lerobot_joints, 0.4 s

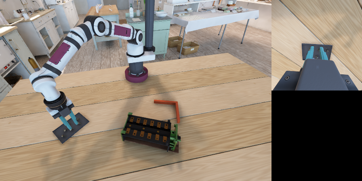R joints 43 61 57 -21 74 -103, 397 -365 67, 0 0 -100, 64 -77 0, 21. Camera 762 -117 539, -74 10 -66, 17 98 -4
{"j1.pos": 42.6, "j2.pos": 60.7, "j3.pos": 56.5, "j4.pos": -20.7, "j5.pos": 73.9, "j6.pos": -103.2, "grip.pos": 26}

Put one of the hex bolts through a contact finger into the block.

{"j1.pos": 44.5, "j2.pos": 59.2, "j3.pos": 58.8, "j4.pos": -21.1, "j5.pos": 72.2, "j6.pos": -121.0, "grip.pos": 20}
